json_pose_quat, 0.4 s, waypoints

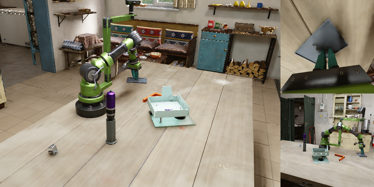R 5 546 782, 4 26 -96, -99 15 0, 12. Camera 668 -895 1361, -36 84 -41, 91 41 4
{"arm": {"position": [0.005, 0.546, 0.782], "rotation": [0.101, -0.648, 0.750, 0.089], "gripper": 0.012}}

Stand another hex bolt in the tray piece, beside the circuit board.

{"arm": {"position": [0.005, 0.547, 0.779], "gripper": 0.000}}
